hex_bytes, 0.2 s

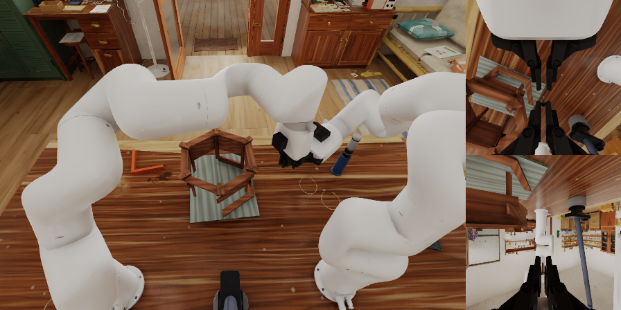R 203 565 448, -80 31 -51, 53 0 -85, 8. L 157 525 421, 0 100 0, 53 0 -85, 6. Camera 804, 0 77 64, 100 0 0

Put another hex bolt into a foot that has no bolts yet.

7BE8326B378D846746E616DA6C976F800800800FF3
